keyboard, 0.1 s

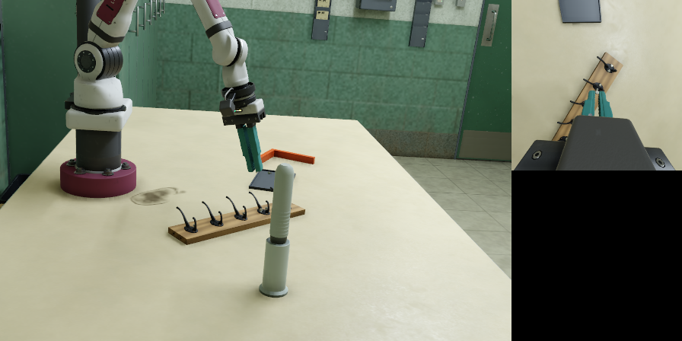R 27 381 1221, 28 96 4, 89 -24 -38, 6. Camera 1252, 2 31 95, 100 -8 0

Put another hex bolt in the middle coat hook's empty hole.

> a5 f2 s9 i3 e3 x6
